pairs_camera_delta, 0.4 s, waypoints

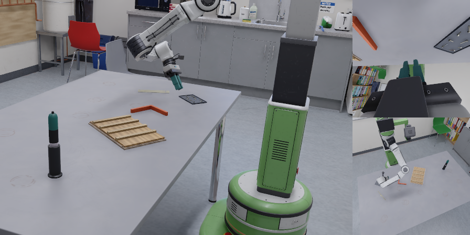R 14 -160 2162, 36 92 -18, 52 -4 85, 14. Base. Camera 682, 7 -94 -34

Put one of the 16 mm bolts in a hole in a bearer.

position x=+45 y=-21 z=+144 rotation rx=+0.1 ry=+18.3 rz=-11.0 | base forward=+0 left=+0 turn_left=+0.0
